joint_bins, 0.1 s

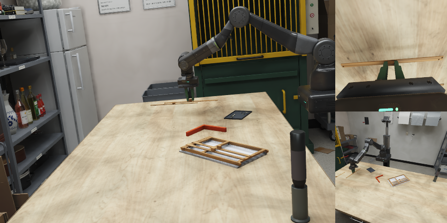R joints 9 69 48 -11 62 -90, 731 -213 840, -1 -17 -99, 100 -8 1, 17. Torso joints 479. Base. Camera 592 1990 1312, 12 -96 -24, -99 -10 -11

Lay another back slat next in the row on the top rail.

122 125 136 128 125 140 35 128 128 128 128
